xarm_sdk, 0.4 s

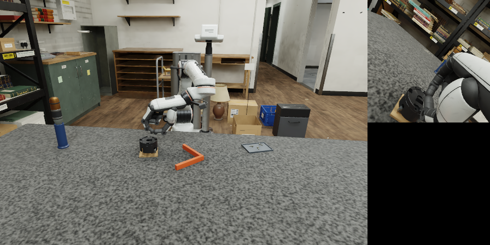R 682 -54 84, 11 -38 -92, 26 -88 39, 0, tips 24 57 155, 26 74 157, 9 63 94, -14 60 84, -30 57 76. Base. Camera 1559 175 487, -93 -10 -36, -11 99 1
arm.set_servo_cartesian([681.7, -54.2, 84.2, 157.0, 0.0, 16.3])
arm.set_gripper_position(0)
arm.move_thumb(24.4, 56.8, 154.7)
arm.move_index(26.5, 74.4, 156.8)
arm.move_middle(9.4, 62.7, 94.3)
arm.move_ring(-14.1, 59.6, 84.1)
arm.move_little(-29.9, 57.4, 76.1)
base.move(0.0, 0.0, 0.0)

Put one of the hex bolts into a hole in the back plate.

arm.set_servo_cartesian([683.0, -46.8, 77.0, 157.0, 0.0, 16.0])
arm.move_thumb(25.1, 59.7, 153.0)
arm.move_index(27.1, 72.4, 155.5)
arm.move_middle(9.2, 61.9, 94.7)
arm.move_ring(-14.3, 59.8, 83.8)
arm.move_little(-29.5, 57.4, 76.1)
base.move(-0.1, 0.3, 0.0)
